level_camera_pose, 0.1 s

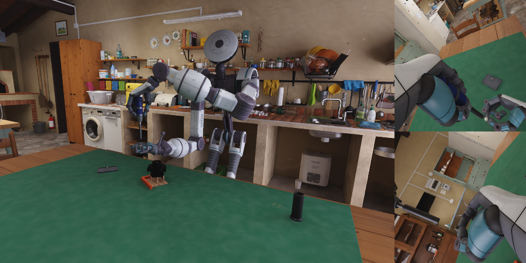R -299 356 1196, 10 -20 -97, -99 3 -11, 0, tips 24 50 133, 28 68 135, 9 56 79. L -300 163 1201, -4 100 -1, 100 4 -5, 27, tips 21 -34 153, 33 -80 154, 9 -82 154. Base. Camera 531, 1 21 98, 100 -2 0
R425589549510480403401503489000t500500500i500500500m500500500 L425541550496600499600504495027t500500500i500500500m500500500 B500500500

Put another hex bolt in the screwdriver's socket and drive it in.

Rt501504498i501495497 L425542550496600499600504495012t503472491i498512496m499515494
